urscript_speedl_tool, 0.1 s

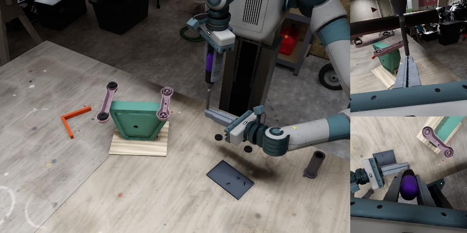R 117 608 815, -1 100 0, -42 0 91, 33. L 122 769 805, -69 21 70, 71 0 70, 2. Base. Camera 976, 0 70 72, 100 0 0

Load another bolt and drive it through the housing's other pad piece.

speedl(in_tool([0.001, 0.001, 0.014, 0.02, -0.07, -0.62]), a=5) # right
rq_move(209) # right
speedl(in_tool([0.000, 0.000, 0.000, 0.00, 0.00, 0.00]), a=5) # left
rq_move(255) # left
set_base([0.000, 0.000, 0.00])
